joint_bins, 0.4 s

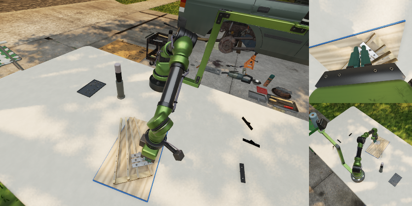R joints -36 52 -24 72 -3 71 76, 498 183 40, 1 -8 -100, 99 11 1, 10. Camera 721 275 562, -66 -29 -69, -47 88 8

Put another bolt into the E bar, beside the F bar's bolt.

129 117 126 134 124 136 123 35
